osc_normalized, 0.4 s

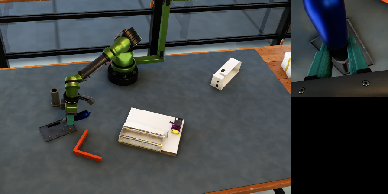R 339 -311 56, 0 -12 -99, 100 -4 0, 29. Camera 1477 -307 1243, -70 21 -68, 23 97 7

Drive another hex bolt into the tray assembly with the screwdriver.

[0.007, 0.011, 0.045, 0.012, -0.001, 0.000, 0.99]
